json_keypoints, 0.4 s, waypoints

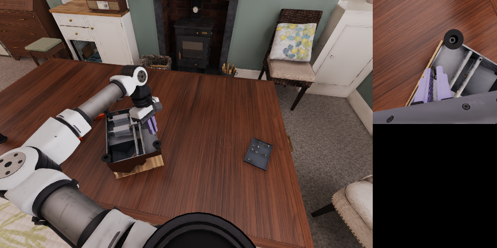R 652 226 157, -17 -19 -97, -94 33 10, 8. Base. Head 11 48. Camera 247 15 679, 66 13 -74, 19 -98 0
{"arm": {"points": [672.3, 248.8, 272.7, 665.7, 221.5, 155.2, 639.2, 230.7, 157.9]}, "base": [0.0, 0.0, 0.000], "head": [0.189, 0.839]}

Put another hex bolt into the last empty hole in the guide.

{"arm": {"points": [652.2, 364.4, 284.0, 655.0, 363.0, 163.6, 635.9, 369.5, 164.8]}, "base": [0.0, -0.1, 0.000]}
